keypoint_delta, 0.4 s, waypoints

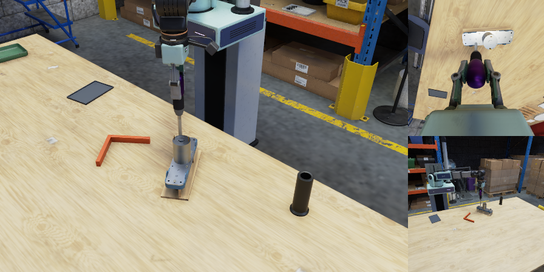R -66 514 925, 2 100 -1, -17 -1 -99, 34. Base. Camera 753, 0 58 81, 100 0 0

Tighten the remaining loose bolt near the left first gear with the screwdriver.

R521501542494500467506500534 B500500500
